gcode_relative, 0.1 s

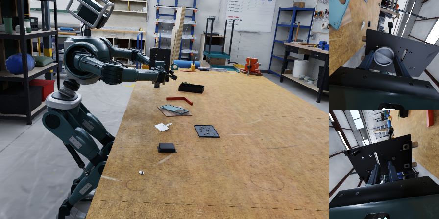R 440 -43 230, 0 100 0, 0 0 -100, 22. L 440 13 198, 0 -100 0, 1 0 100, 55. Base. Camera 429 -1716 511, 3 95 -30, 100 -1 6

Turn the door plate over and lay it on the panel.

T1 G91 G1 X0.1 Y2.2 Z-0.3
T2 G91 G1 X0.0 Y0.0 Z0.0 A0.0 B0.0 C0.0 S45.2
